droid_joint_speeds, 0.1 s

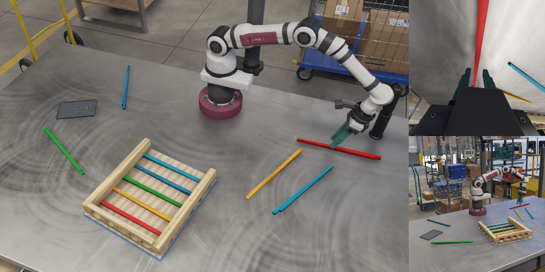R joints -81 62 62 -30 89 -35, 83 440 800, 1 -34 -94, 100 3 0, 28. Camera 1027 354 1741, -63 -26 -73, -36 93 -2

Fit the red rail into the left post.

[0.00, 0.03, 0.08, 0.05, -0.13, 0.06, 0.69]
